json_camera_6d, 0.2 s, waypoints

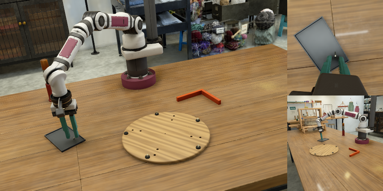R -258 141 1132, 10 84 53, 99 -12 -1, 20. Camera 634, -10 -89 -45
{"arm": {"position": [-0.258, 0.141, 1.132], "rotation": [-0.058, -0.528, 0.847, 0.993, -0.119, -0.006], "gripper": 0.020}}

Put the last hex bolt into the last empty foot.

{"arm": {"position": [-0.258, 0.141, 1.132], "rotation": [-0.060, -0.528, 0.847, 0.993, -0.120, -0.005], "gripper": 0.020}}
